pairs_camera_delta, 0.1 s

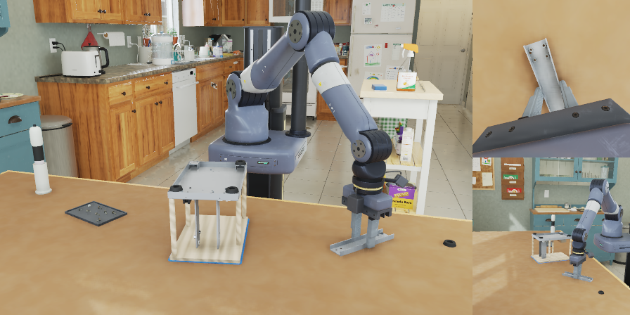R 298 191 1026, 0 96 28, 50 24 -83, 35. Base. Camera 484, 0 -96 -28

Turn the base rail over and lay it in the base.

position x=+0 y=-3 z=-1 rotation rx=+0.0 ry=+0.2 rz=+0.1 grip=-35 | base forward=+0 left=+0 turn_left=+0.0
